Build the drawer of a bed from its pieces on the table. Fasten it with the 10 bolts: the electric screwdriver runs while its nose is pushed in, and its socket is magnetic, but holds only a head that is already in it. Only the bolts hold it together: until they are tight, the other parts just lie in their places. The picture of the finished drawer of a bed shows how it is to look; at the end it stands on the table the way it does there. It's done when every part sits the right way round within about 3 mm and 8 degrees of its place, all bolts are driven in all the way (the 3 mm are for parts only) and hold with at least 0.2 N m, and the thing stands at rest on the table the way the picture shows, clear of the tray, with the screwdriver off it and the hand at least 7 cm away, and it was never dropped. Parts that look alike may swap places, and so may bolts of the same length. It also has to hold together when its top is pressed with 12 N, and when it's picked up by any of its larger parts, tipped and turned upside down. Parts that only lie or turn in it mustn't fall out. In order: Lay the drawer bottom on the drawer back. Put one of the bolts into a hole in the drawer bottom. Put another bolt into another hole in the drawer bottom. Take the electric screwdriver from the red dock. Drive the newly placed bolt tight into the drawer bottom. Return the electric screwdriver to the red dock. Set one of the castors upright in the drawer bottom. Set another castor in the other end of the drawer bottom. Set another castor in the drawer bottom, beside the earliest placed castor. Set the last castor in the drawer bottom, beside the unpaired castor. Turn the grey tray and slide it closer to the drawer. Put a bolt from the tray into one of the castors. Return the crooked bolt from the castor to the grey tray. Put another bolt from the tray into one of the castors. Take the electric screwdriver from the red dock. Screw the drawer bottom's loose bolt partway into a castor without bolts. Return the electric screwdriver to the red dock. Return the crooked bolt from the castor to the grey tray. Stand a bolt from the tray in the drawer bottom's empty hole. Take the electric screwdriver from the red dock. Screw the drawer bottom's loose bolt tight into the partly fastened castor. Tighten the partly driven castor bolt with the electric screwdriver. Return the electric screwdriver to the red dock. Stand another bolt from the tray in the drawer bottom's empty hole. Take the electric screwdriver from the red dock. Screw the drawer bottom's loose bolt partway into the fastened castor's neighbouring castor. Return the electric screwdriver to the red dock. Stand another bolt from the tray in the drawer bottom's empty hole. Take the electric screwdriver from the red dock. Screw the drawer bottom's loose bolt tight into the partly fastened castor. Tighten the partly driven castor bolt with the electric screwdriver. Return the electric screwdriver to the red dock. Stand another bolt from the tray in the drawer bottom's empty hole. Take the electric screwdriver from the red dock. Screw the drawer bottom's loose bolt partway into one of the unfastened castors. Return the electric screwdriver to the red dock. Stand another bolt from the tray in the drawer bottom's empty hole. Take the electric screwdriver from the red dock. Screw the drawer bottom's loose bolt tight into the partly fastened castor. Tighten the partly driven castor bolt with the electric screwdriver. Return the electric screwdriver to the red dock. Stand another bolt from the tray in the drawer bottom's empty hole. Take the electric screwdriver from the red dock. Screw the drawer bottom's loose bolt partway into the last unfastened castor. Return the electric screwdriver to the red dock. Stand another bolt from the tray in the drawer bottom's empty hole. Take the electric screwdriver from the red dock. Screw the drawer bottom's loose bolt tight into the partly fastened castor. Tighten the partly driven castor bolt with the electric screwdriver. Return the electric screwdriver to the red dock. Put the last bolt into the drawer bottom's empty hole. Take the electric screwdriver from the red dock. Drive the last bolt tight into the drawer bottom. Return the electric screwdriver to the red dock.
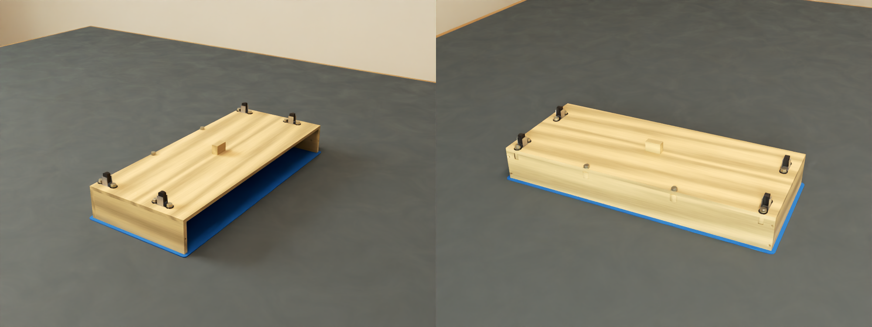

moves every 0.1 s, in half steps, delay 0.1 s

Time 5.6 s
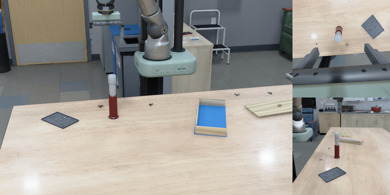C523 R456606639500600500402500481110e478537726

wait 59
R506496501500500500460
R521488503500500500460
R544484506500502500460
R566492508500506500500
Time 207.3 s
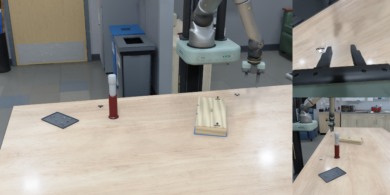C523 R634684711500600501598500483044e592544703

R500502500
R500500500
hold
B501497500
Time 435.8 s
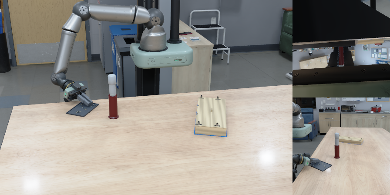C523 R430690672574538445559501580010e416590738

hold
hold
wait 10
R502498499
R500500497
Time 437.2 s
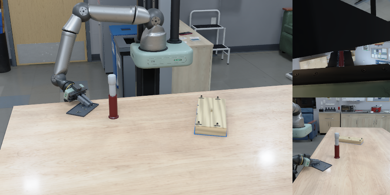C523 R430691672574538445559501580010e416590738

R499502498500498500500
hold
hold
hold
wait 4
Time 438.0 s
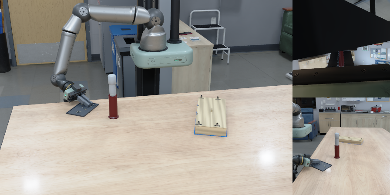C523 R429691672575538445559501581010e416591738

hold
hold
hold
R500500500500500500490
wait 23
R500498500
R501480502
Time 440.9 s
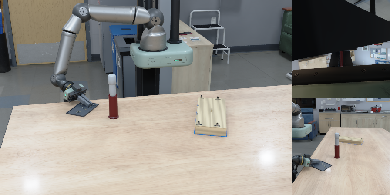C523 R429691672575538445559501581006e416591738

R501458502
R501434502503498503500
R502418499505498506500e519418508
R502408499508496509500
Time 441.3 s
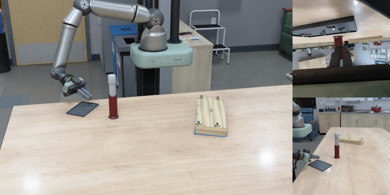C523 R430677672574541447558501581006e419577739

R502404499510492512500
R509402492511490517500
R517406489512490518500
R529410484512490518500
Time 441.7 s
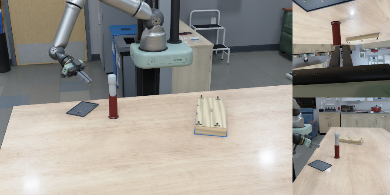C523 R432656671571554455553501585006e430554737

R543416477511490517500
R560428469510492518500
R570442463511492520500
R578458456511490520500
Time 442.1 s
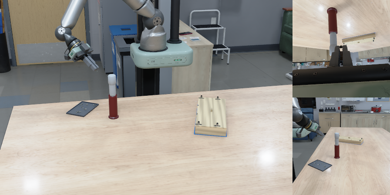C523 R444640664565567464547501588006e447536733

R584472454511490520500e563456476
R586486453510490518500
R587494452508490519500
R589500450509492521500
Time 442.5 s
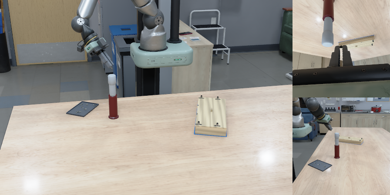C523 R463636654557578475540500592006e461528727

R590498452509492521500
R588498453508492519500
R586500453507492521500
R587500452508490522500
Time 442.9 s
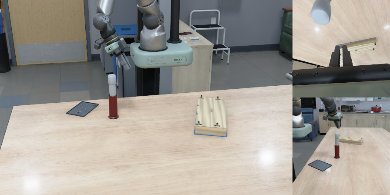C523 R483636644545588483534500594006e474525719

R590496449508490522500
R589498450507492521500
R586500453507492521500
R584500451507492521500
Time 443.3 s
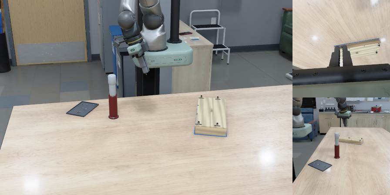C523 R502636633531595491528500596006e489526711

R586500450505490522500
R586502450505490522500e562524456
R586504450505492522500
R588506453505492522500
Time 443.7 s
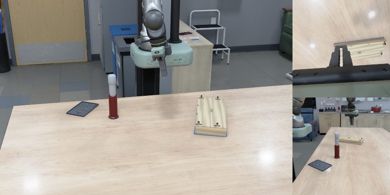C523 R521636622515599497521500598006e503531701

R589510457503490523500
R587520457502490522500
R581532457502492522500
R572552459502492522500
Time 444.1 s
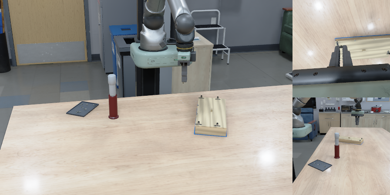C523 R540641613498600501514500599006e520542691

R566570464502490522500
R551584474502492519500
R536588484500494516500e544576466
R521582491500496510500
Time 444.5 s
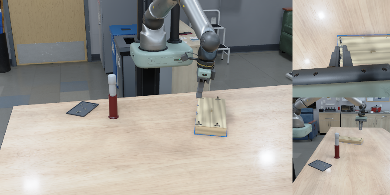C523 R552658607483599502508499600006e533560682

R510572497499496506500
R503556497
R500540500
R499522498
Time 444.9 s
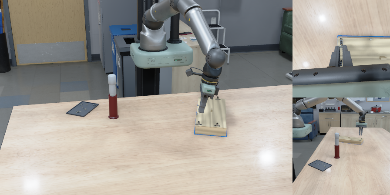C523 R553670606481598501507500600006e536567679

hold
R500500500
hold
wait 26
R503508500
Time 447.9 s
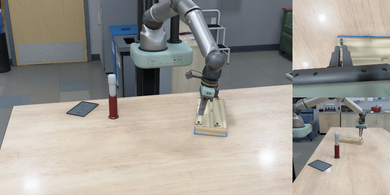C523 R553672606481598501507500600006e536569679

R508522501498500501500
R512530498
R512530498497500500500
R506526498
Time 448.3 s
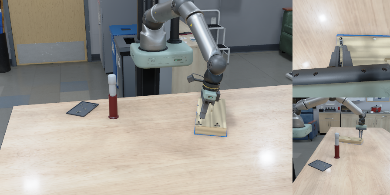C523 R555678606481598500507501600006e538573678

R503520500
R501514502
R500510500
R500508500
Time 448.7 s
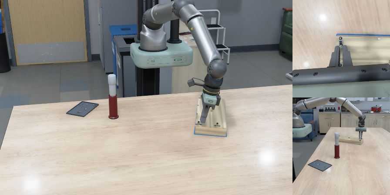C523 R555681606481598500507501600006e539575677

R500510500
R500508500
hold
hold
